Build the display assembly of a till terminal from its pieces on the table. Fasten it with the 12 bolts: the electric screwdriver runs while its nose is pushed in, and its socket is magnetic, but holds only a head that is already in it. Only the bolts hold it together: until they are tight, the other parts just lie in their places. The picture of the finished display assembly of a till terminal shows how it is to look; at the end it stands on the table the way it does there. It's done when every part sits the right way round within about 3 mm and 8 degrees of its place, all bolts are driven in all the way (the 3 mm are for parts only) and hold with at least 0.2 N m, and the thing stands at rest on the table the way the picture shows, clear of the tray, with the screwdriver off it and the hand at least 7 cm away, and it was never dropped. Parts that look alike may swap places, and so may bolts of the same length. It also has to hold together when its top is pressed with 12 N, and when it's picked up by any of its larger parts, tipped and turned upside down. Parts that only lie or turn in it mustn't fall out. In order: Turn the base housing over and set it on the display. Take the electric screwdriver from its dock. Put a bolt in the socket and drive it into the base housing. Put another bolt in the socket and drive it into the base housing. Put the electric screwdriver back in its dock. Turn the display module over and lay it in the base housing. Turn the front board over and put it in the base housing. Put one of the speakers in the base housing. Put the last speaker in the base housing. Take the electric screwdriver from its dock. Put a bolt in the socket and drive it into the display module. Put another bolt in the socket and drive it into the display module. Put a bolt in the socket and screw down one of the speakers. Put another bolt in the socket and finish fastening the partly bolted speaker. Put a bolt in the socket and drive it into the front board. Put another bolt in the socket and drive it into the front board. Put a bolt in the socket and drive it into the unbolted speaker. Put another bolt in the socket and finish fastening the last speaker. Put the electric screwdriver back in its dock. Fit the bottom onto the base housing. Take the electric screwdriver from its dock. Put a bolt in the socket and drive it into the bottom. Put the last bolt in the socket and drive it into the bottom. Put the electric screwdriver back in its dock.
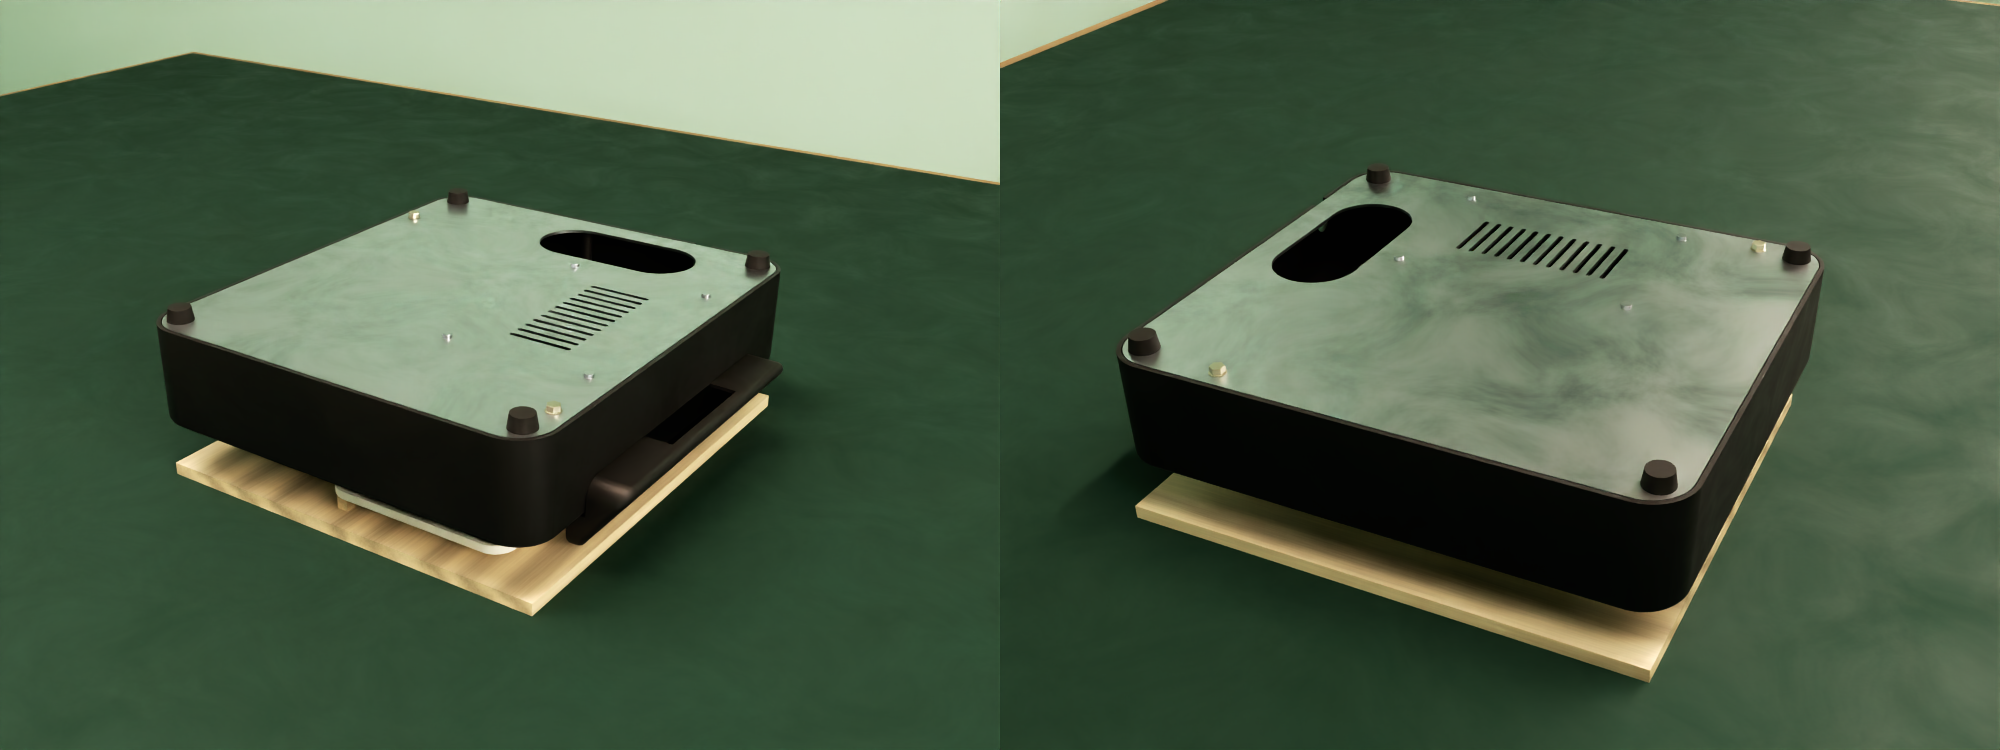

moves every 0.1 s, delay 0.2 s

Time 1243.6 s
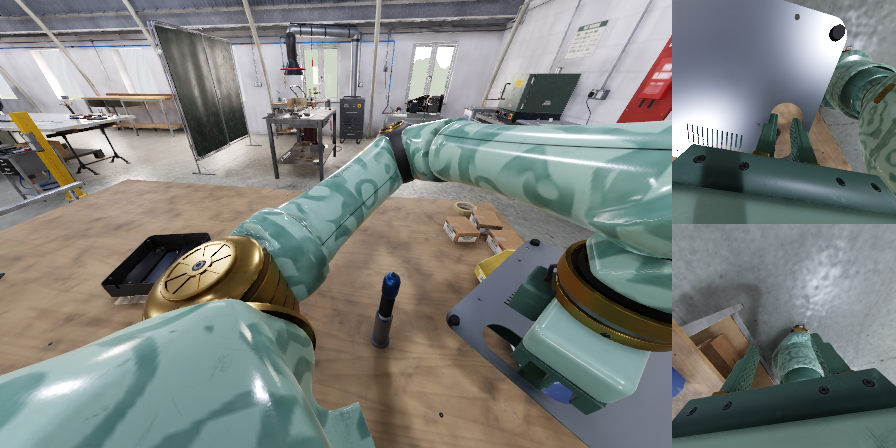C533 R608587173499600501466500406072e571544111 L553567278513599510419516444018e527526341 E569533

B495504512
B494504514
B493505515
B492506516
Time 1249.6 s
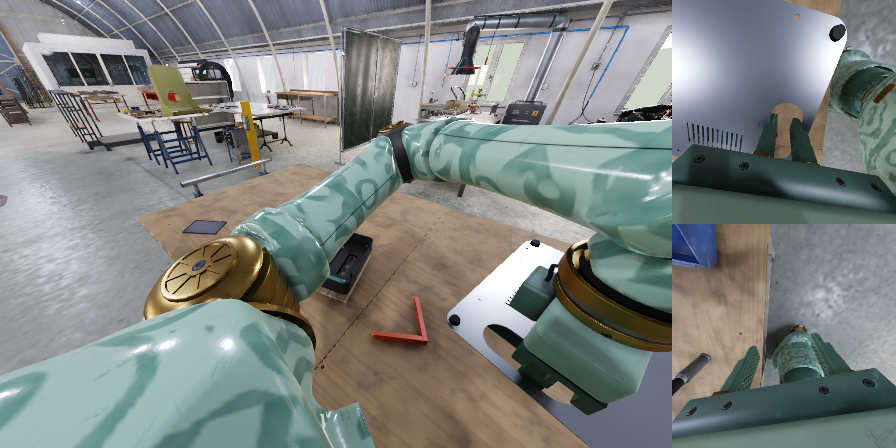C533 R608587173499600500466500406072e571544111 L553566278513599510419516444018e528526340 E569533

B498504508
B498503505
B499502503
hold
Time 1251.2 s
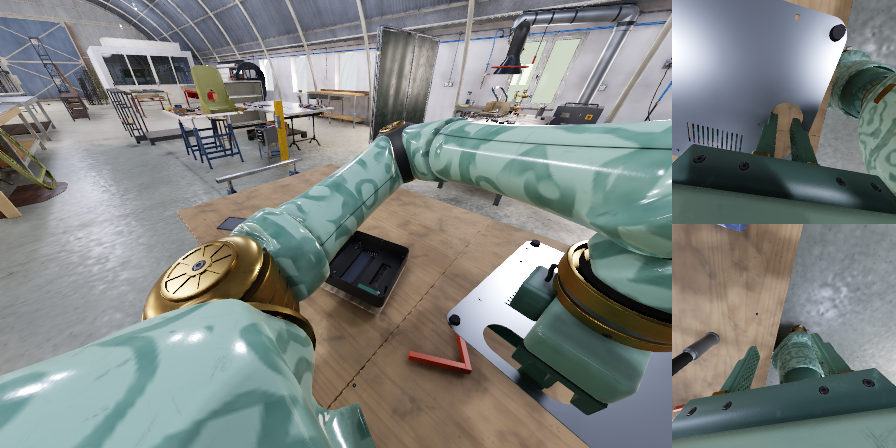C533 R608587173499600500466500406072e571544110 L553566278513599510419516444018e528526340 E569533

B496507514
B497506512
B497505509
B498503506
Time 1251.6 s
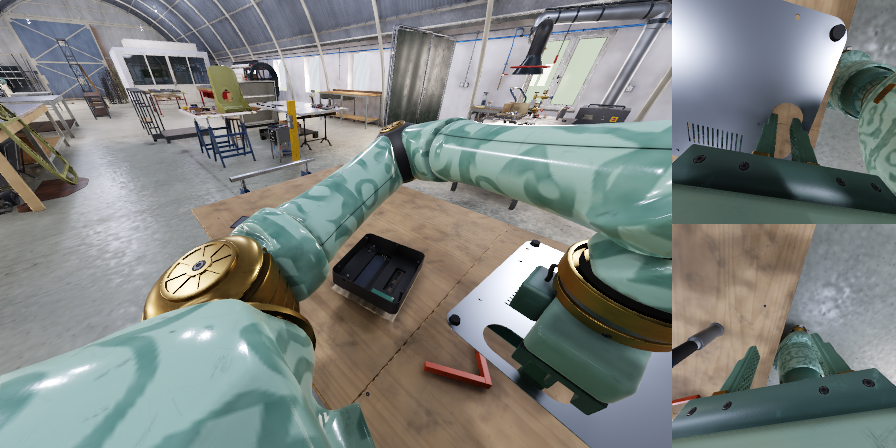C533 R608587173499600500466500406072e571544111 L553566278513599510419516444018e527526340 E569533

B499502503
B500501502
B500501502
B499502504
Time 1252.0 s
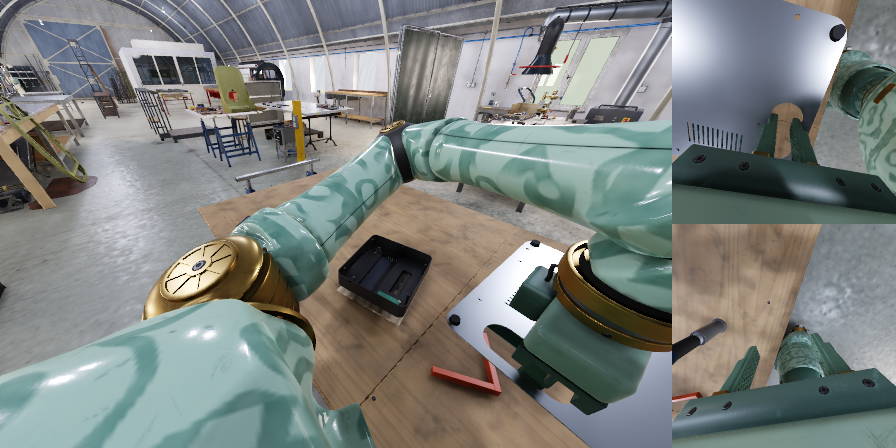C533 R608587173499600500466500406072e571544111 L553566278513599510419516444018e527526341 E569533

B499504506
B500505508
B500506510
B499507512
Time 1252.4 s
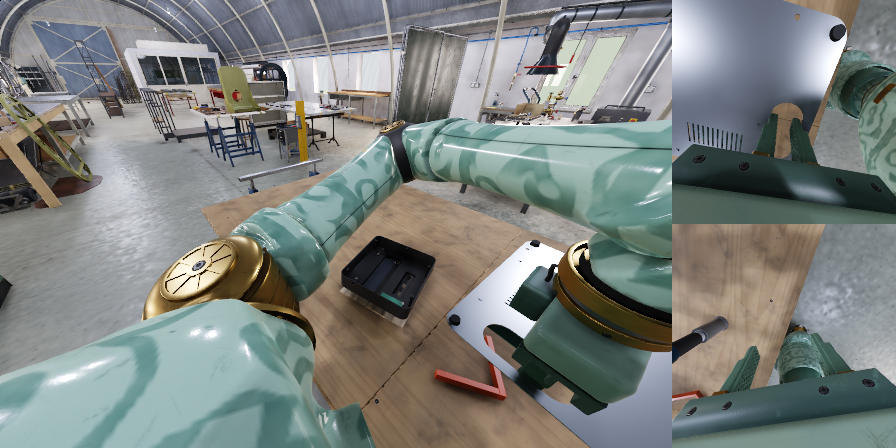C533 R608587173499600501466500406072e571544111 L553566278513599510419516444018e527526341 E569533

B499508514
B499509515
B498510516
B498510517
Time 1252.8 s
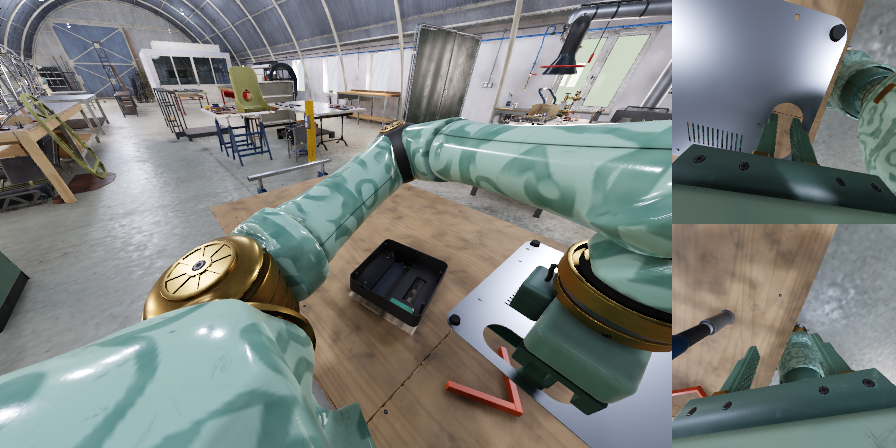C533 R608587173499600501466500406072e571544111 L553566278513599510419516444018e528526340 E569533

B499510517
B499511517
B498511517
B498510517
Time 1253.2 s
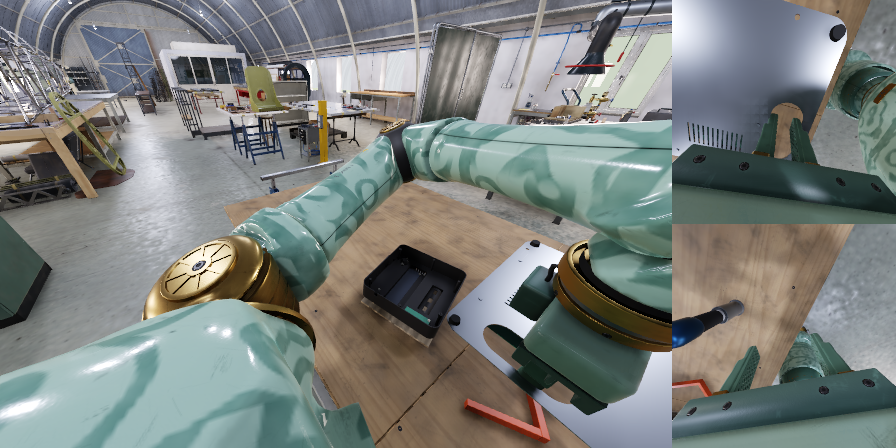C533 R608587173499600501466500406072e571544110 L553566278513599510419516444018e528526340 E569533

B499510517
B499510516
B499509514
B499508513
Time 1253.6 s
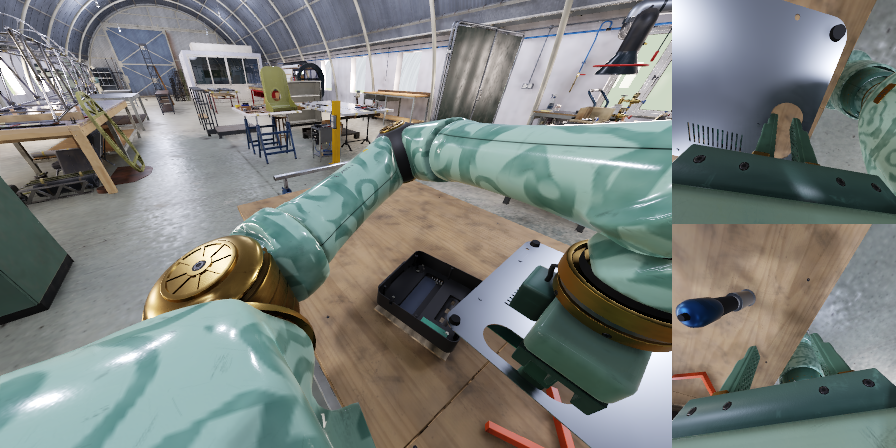C533 R608587173499600501466500406072e571544111 L553566278513599510419516444018e528526340 E569533

B499507512
B499505510
B500504507
B500503505
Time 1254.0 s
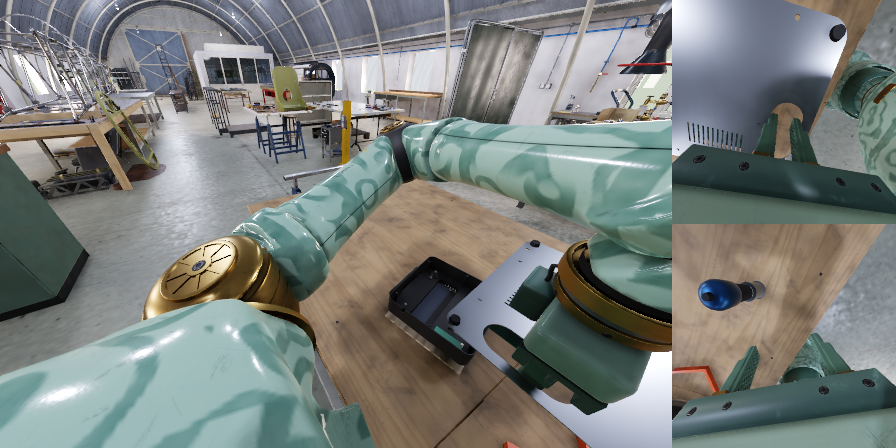C533 R608587173499600500466500406072e571544111 L553566278513599510419516444018e527526340 E569533

B500502503
hold
B500502502
B499503505
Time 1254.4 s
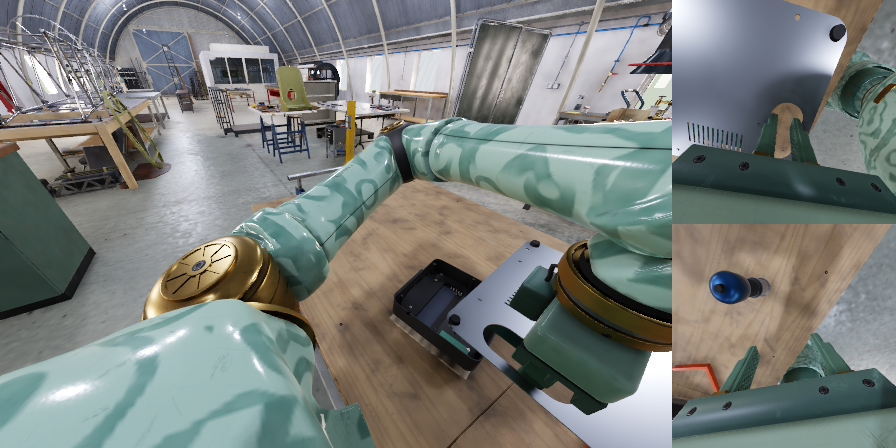C533 R608587173499600500466500406072e571544111 L553566278513599510419516444018e527526341 E569533

B499504507
B499505509
B499507511
B499508513
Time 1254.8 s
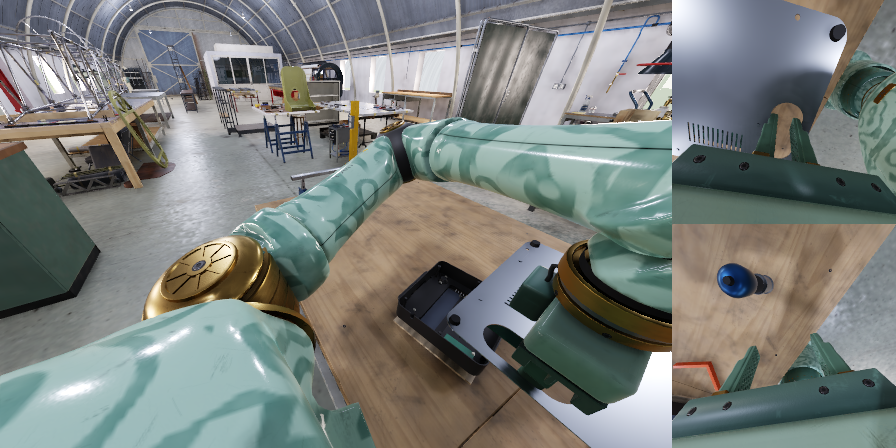C533 R608587173499600501466500406072e571544111 L553566278513599510419516444018e527526340 E569533

B499509515
B499510516
B499510517
B499510517
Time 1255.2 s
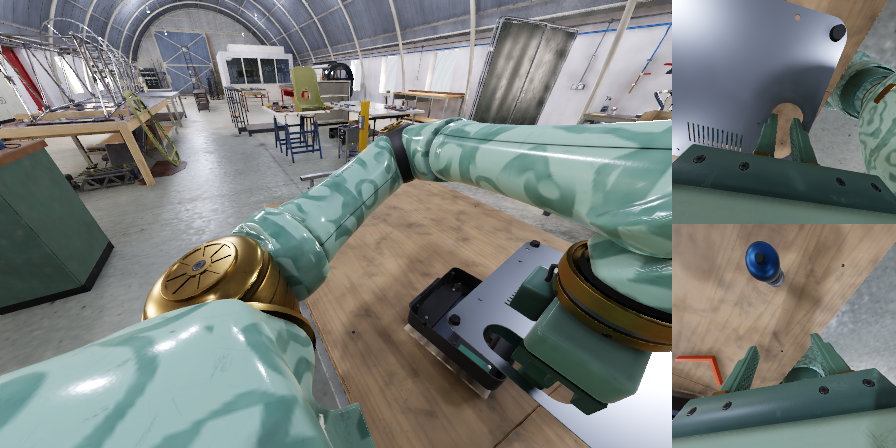C533 R608587173499600501466500406072e571544110 L553566278513599510419516444018e527526340 E569533

B498510517
B498510517
B499509516
B499509514
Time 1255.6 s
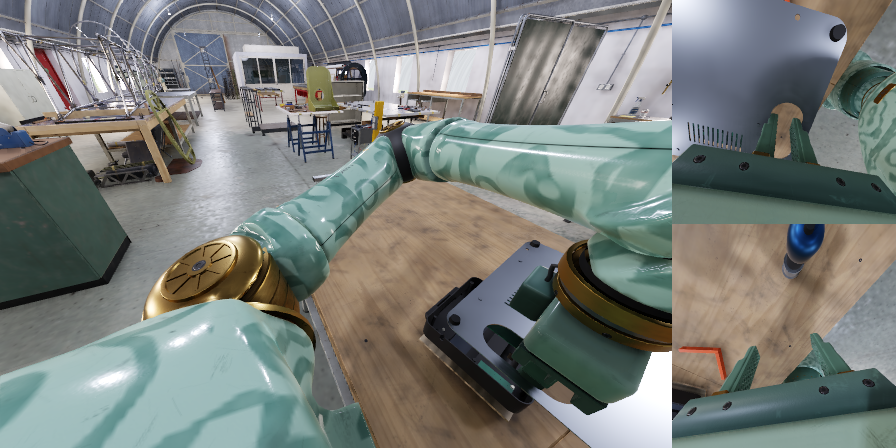C533 R608587173499600500466500406072e570544110 L553567278513599510419516444018e527526340 E569533

B499508512
B499506509
B500504507
B500503505
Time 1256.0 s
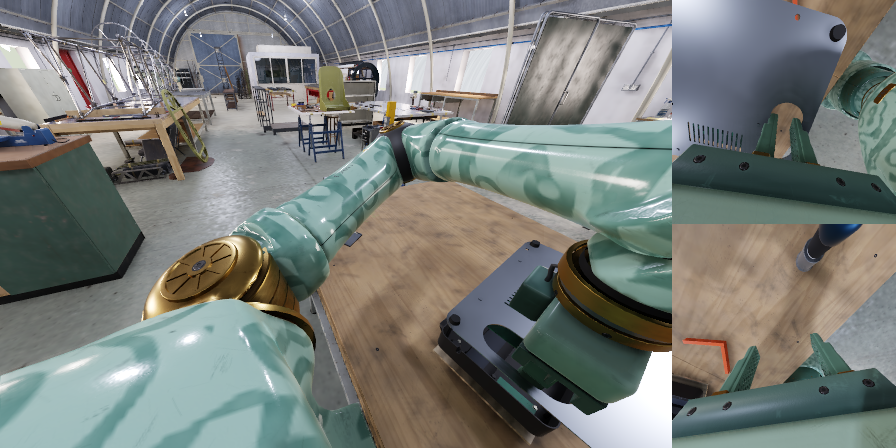C533 R608587173499600500466500406072e571544111 L553566278513599510419516444018e527526340 E569533

hold
hold
hold
hold
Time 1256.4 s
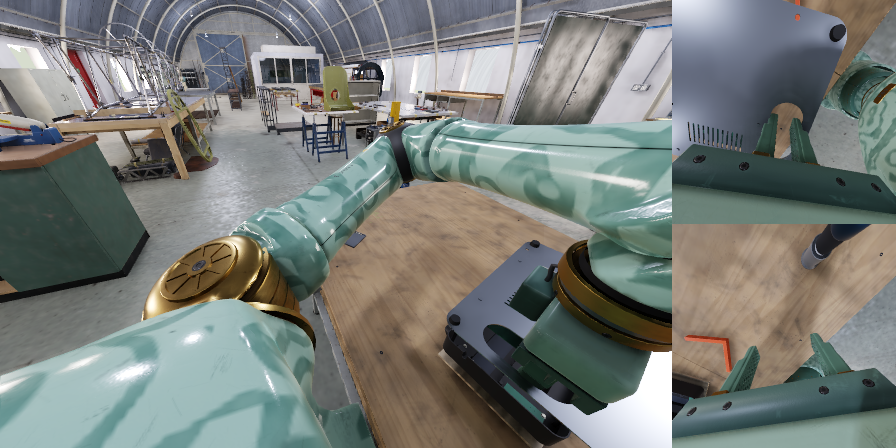C533 R608587173499600500466500406072e571544111 L553566278513599510419516444018e526526341 E569533

hold
hold
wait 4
L499499500500500500500
hold
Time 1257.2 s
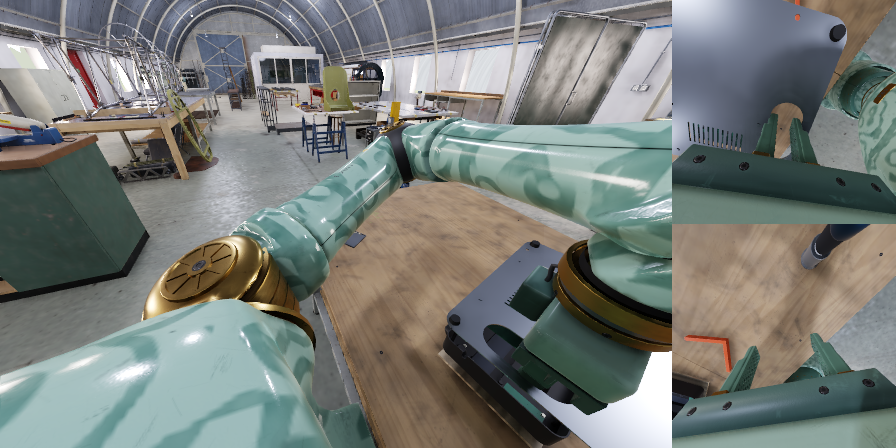C533 R608587173499600500466500406072e571544111 L553566278513599510419516444018e526526341 E569533

hold
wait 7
E491502
E468508
E436515
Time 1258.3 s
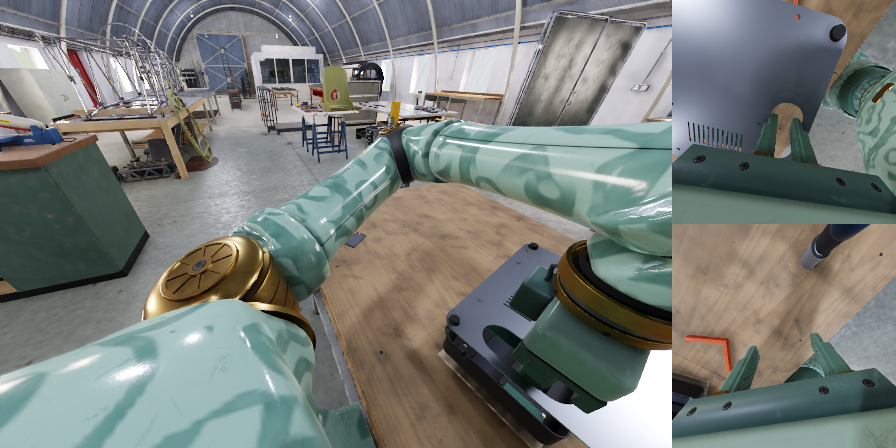C533 R608587173499600501466500406072e571544111 L553567278512599509419515444018e526527341 E569533

E403522
E376528
E360532
E357532
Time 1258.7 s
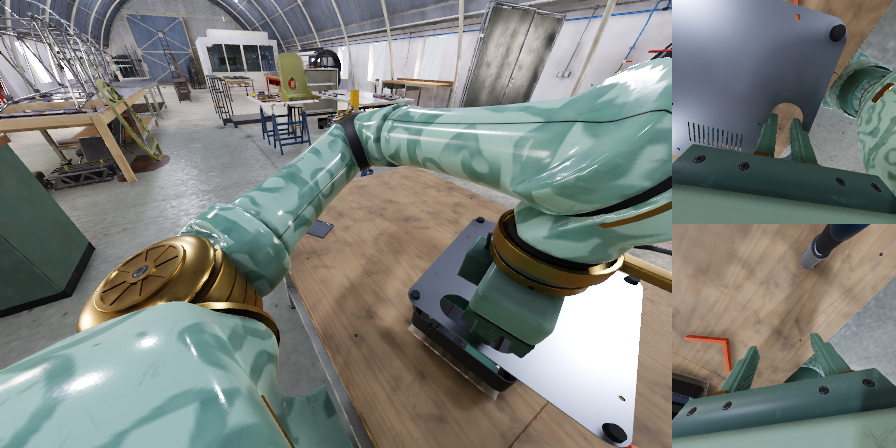C536 R617586197499600500487500401072e594543129 L541566288510599511433515428018e502526344 E557536

E369530
E392524
E426517
hold
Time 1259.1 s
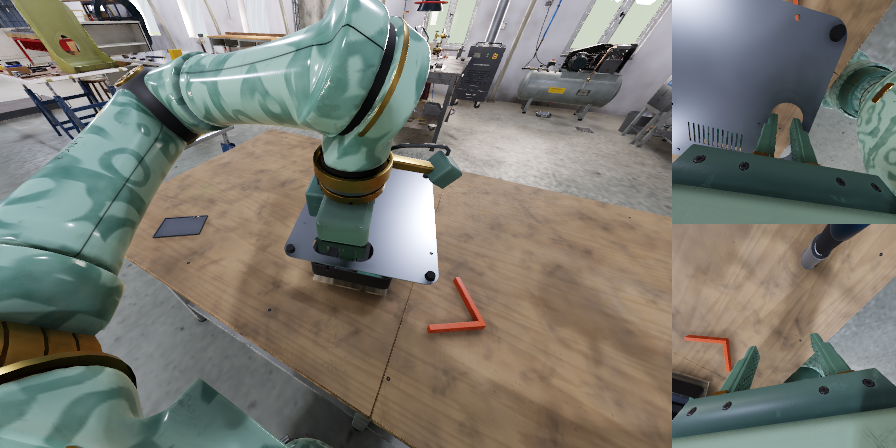C544 R614583269499600500545500410072e633540200 L501563302502599514484515402018e437523327 E523544

hold
hold
hold
hold
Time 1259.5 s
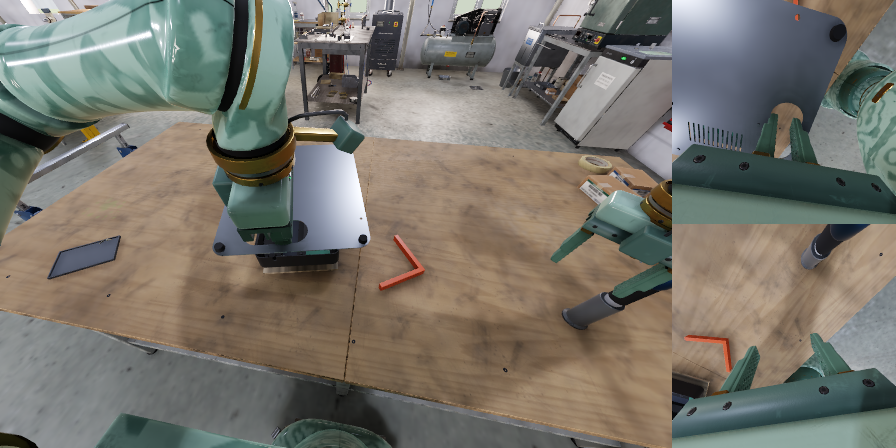C547 R601582296499600500565500424072e636539234 L483562300498599514509515401018e415522308 E508547

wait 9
L500499500
L500502505
L499506510
L498512519
L497518528503500500500
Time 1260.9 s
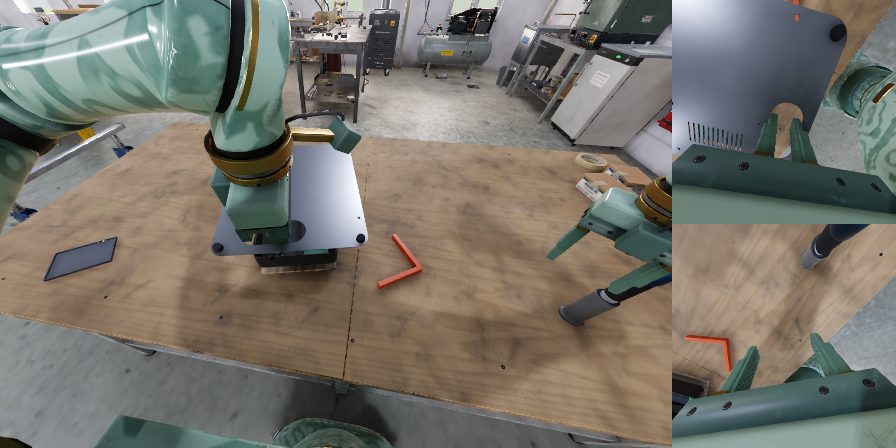C547 R601581297499600500566500425072e636539235 L482562301498599515510515402018e414523308 E508547

L495524536
L493527541503501500500
L492529544
L493530544504500500500
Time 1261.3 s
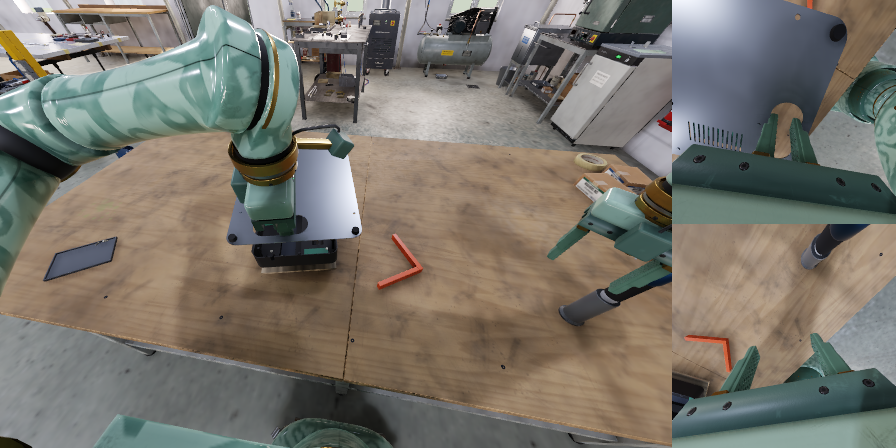C547 R601581297499600500566500425072e636539235 L481571312498599515509515402018e412533309 E508547

L494529544
L495528544504500501500e507537497
L496529543
L498531540503500500500
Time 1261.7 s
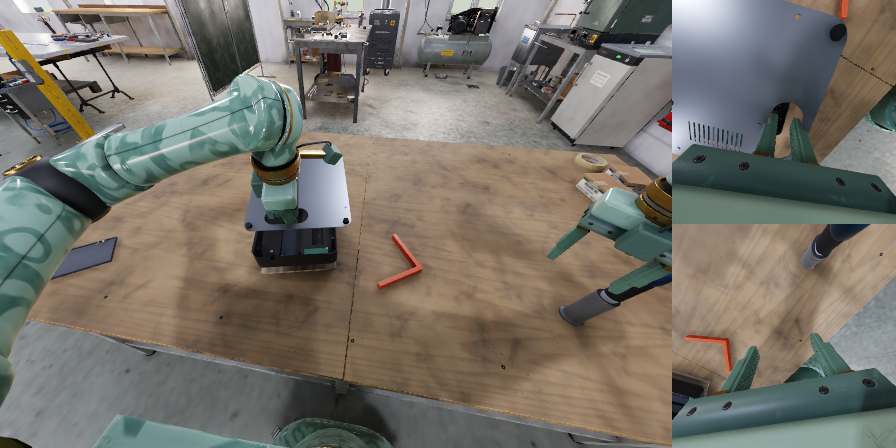C547 R601581297499600500566500425072e636539235 L479584331499599516508516402018e411550308 E508547

L497530531
L497528521
L498520511
L498511505
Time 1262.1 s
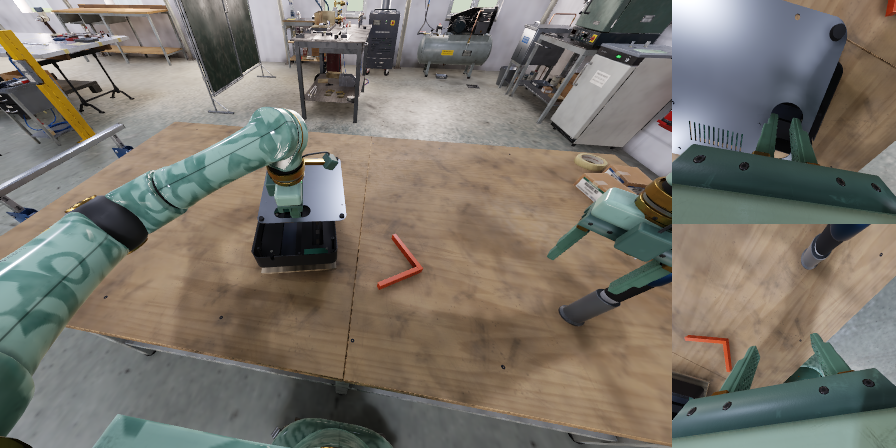C547 R601582297499600500566500425072e636539235 L477598347499599517507517402018e416564306 E508547

L499503501
L500499500503500500500
hold
hold
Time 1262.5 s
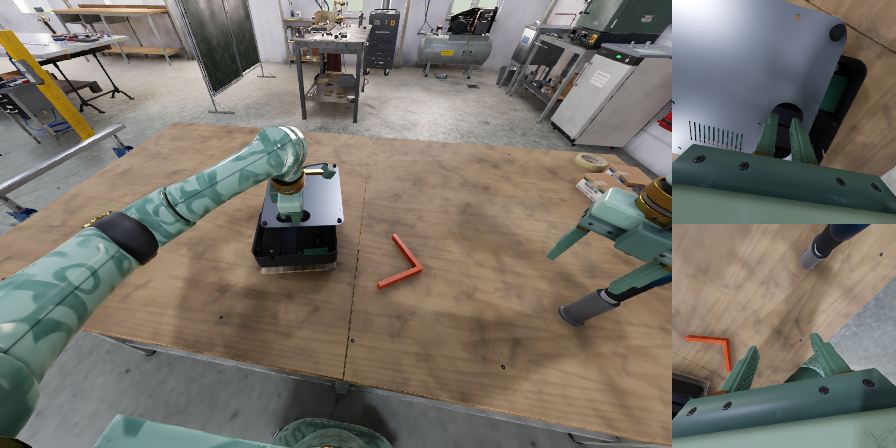C547 R601582297499600500566500425072e636539235 L476605351499598517507517402018e417569305 E508547

hold
hold
hold
hold
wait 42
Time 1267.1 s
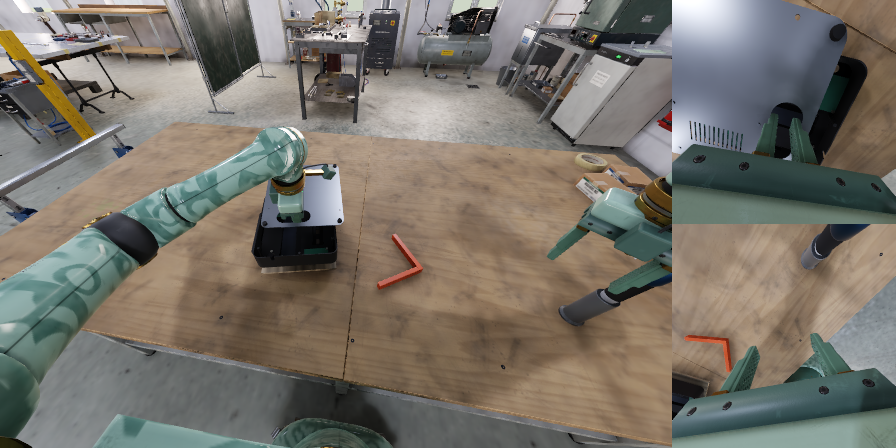C547 R601582297499600500566500425072e636539235 L477605351499598518507518402018e417570305 E508547

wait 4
L499498498
L497500495503500501500
L494505489505500501500
L491509483505499501500
L490512479505499501500
L490514479504500501500
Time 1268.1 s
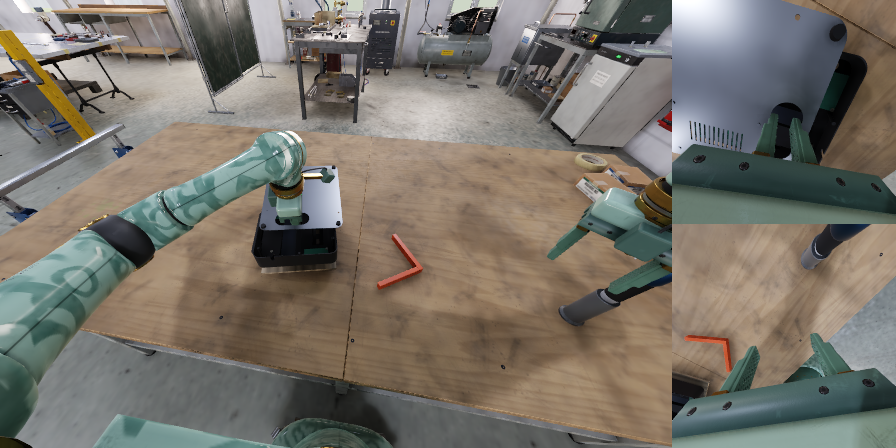C547 R601582297499600500566500425072e636539235 L475607348498598520507520402018e415571303 E508547

L494513482503500501500
L498510487
L500506492
L501502495
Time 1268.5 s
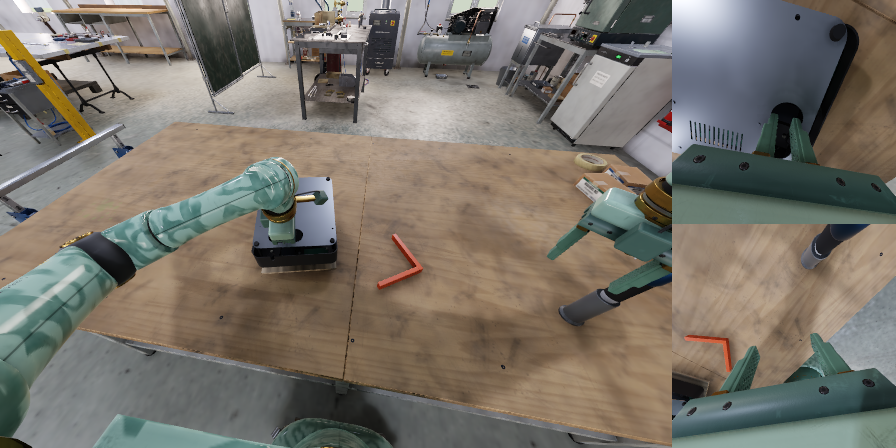C547 R601582297499600500566500425072e636539235 L472613340497597524508524403018e409575298 E508547

L501499498
hold
hold
hold
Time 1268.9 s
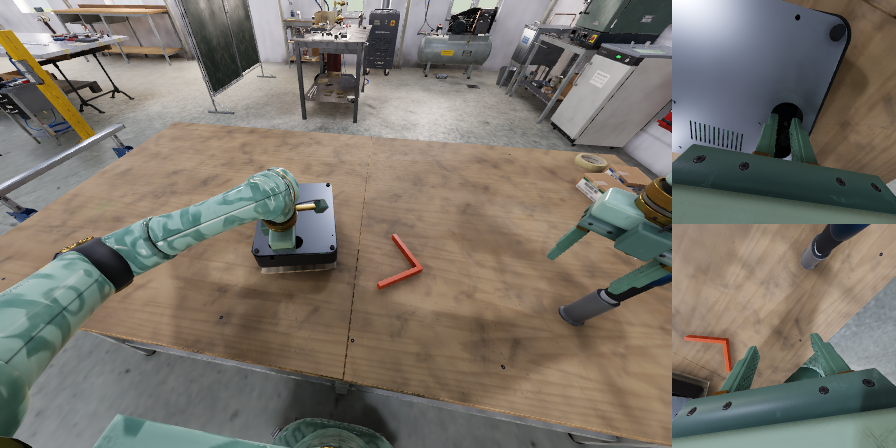C547 R601582297499600500566500425072e636539235 L472616338496597524508524403018e408576297 E508547

L500497499
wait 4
L500498500
L500500500
L500502500
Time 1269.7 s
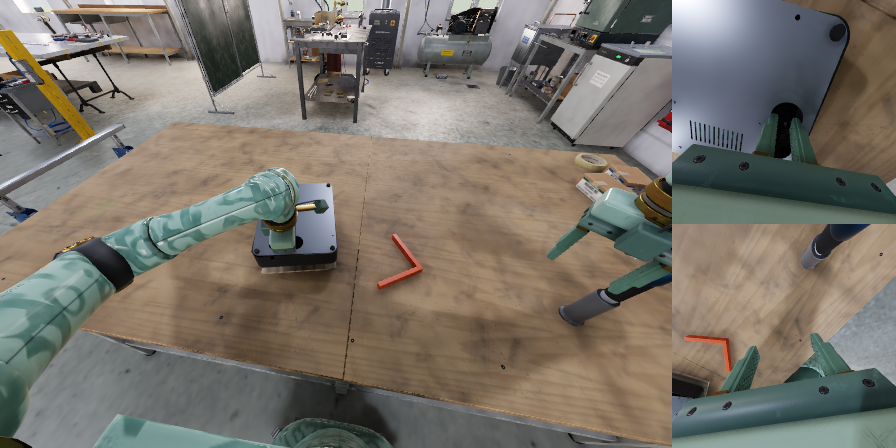C547 R601582297499600500566500425072e636539235 L472616338496597524508524403018e408576297 E508547

L499502499
L500501499501500500500
L500503498500501500500
L501503498499501500500
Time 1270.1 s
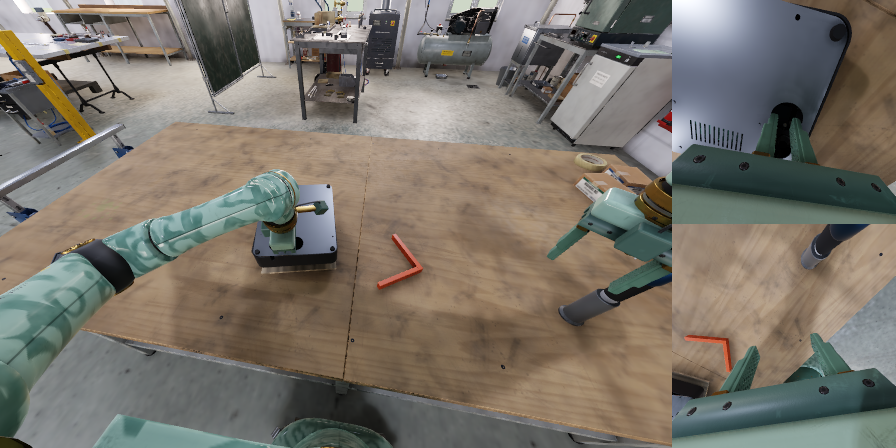C547 R601582297499600500566500425072e636539235 L472617338497597524508524403018e408577297 E508547

L501503498499500500500
L501502497499500501500
L500501497499501501500
L499500497499501501500
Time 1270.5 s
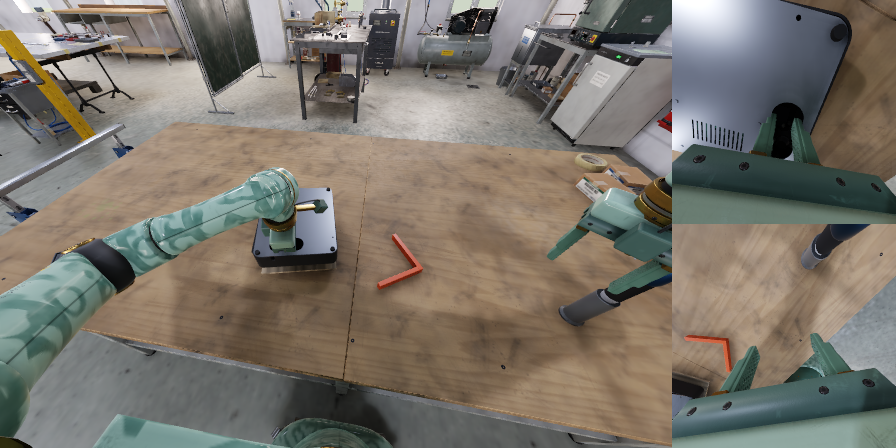C547 R601582297499600500566500425072e636539235 L472617338498598519508520402023e408577297 E508547

L498500497499501501500
L498500497500501501500
L500501497499501501500
L501502498499501501500
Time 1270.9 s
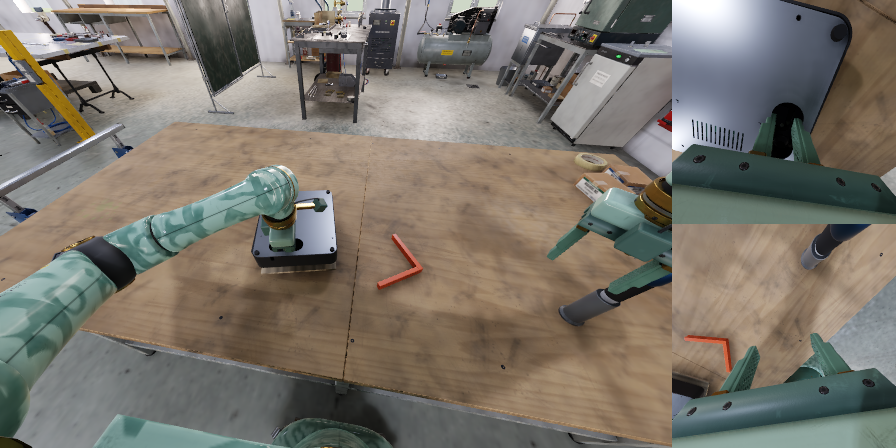C547 R601582297499600500566500425072e636539235 L472618337498599515508516402023e409576298 E508547

L502502498499501501500
L502502497499501501500
L500502497499500501500
L499502497499500501500
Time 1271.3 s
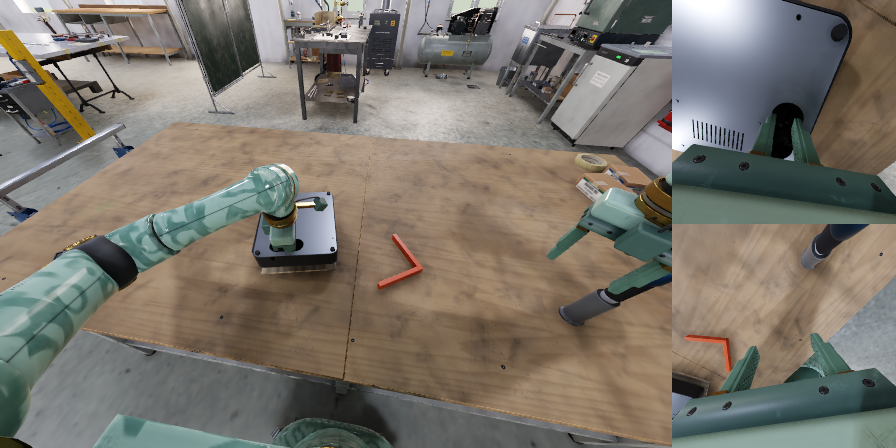C547 R601582297499600500566500425072e637539235 L472618337498599512508512401023e409576298 E508547

L498501497499499501500
L498501497499499501500
L498501497499500501500
L498501497498501501500
L499502498498502501500
